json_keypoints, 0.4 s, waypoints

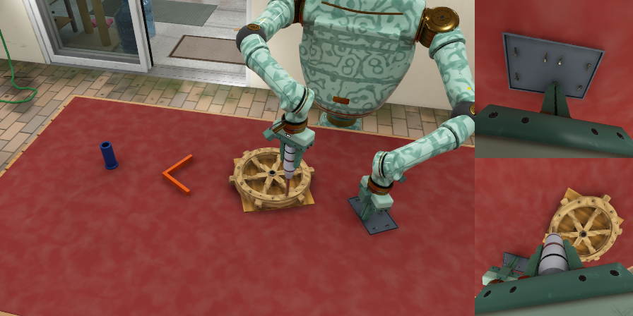R 589 -62 199, 1 1 -100, -34 -94 -1, 37. L 547 182 16, 6 -8 -99, 82 57 0, 2. Base. Camera 1419 131 985, -67 -29 -68, -39 92 -1
{"right": {"points": [587.7, -63.3, 318.7, 598.2, -35.7, 198.9, 579.0, -89.3, 198.4]}, "left": {"points": [539.3, 192.2, 135.4, 555.4, 188.6, 16.0, 537.7, 176.2, 16.0]}, "base": [0.0, 0.0, 0.000]}

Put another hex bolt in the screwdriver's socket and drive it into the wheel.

{"right": {"points": [587.4, -63.5, 314.5, 596.6, -40.8, 194.7, 580.8, -85.1, 194.3]}, "left": {"points": [547.8, 193.5, 151.3, 562.5, 187.7, 32.0, 544.9, 178.0, 32.0]}, "base": [0.0, 0.7, -0.001]}
